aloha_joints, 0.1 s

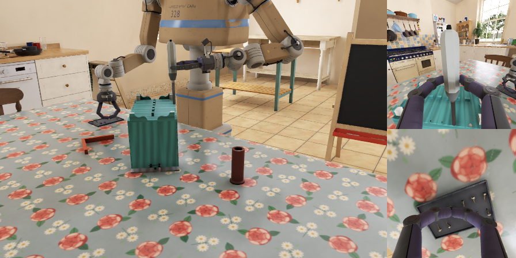R joints 12 -1 0 71 5 -83 24, 373 -281 14, 0 0 -100, 88 -47 0, 0, tips 0 -7 129, 0 6 130. L joints -16 38 -5 117 -20 4 124, 419 216 323, 78 -63 -7, -63 -78 0, 23, tips 0 21 145, 0 -19 146. Torso joints 636. Base. Camera 1268 1015 494, -72 -61 -33, -64 77 -1
[-0.272, 0.663, -0.083, 2.049, -0.348, 0.073, 2.158, 0.18, 0.000, 0.021, 0.145, 0.000, -0.019, 0.146, 0.209, -0.011, -0.005, 1.247, 0.088, -1.453, 0.412, 0.00, 0.000, -0.007, 0.129, 0.000, 0.006, 0.130, 0.636, 0.000, 0.000, 0.000]

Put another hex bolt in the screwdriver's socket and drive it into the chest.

[-0.272, 0.663, -0.087, 2.042, -0.352, 0.071, 2.157, 0.07, 0.000, -0.006, 0.132, 0.000, 0.019, 0.126, 0.209, -0.011, -0.005, 1.247, 0.088, -1.454, 0.413, 0.00, 0.000, -0.003, 0.127, 0.000, -0.001, 0.125, 0.636, 0.000, 0.000, 0.000]
